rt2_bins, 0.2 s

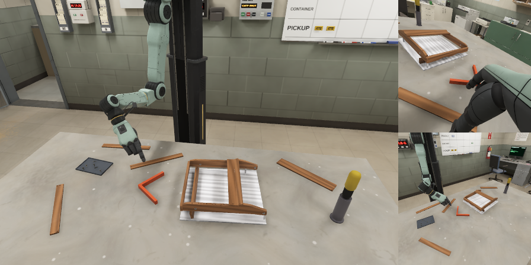R 480 242 85, -29 15 -95, 48 87 -1, 73, tips 19 -6 148, 20 120 150, 8 53 89, -14 48 80. Base. Camera 1011 1070 768, -64 -55 -53, -65 76 -1

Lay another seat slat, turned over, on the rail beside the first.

0 105 140 122 118 117 128 116 128 130 128 128 122 128 128 128 128 128 128 128 128 128 128
